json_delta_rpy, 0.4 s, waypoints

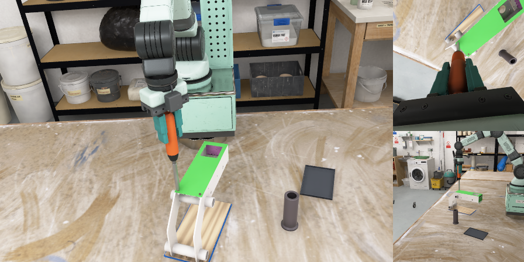R 522 -39 1113, 1 2 -100, -65 76 1, 29. Camera 1247 88 1579, -84 -8 -54, -4 100 -8

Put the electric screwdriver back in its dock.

{"arm": {"position": {"x": -8.5, "y": 59.8, "z": 27.3}, "rotation": {"roll": 0.0, "pitch": -0.3, "yaw": -2.3}, "grip": 0.00}}
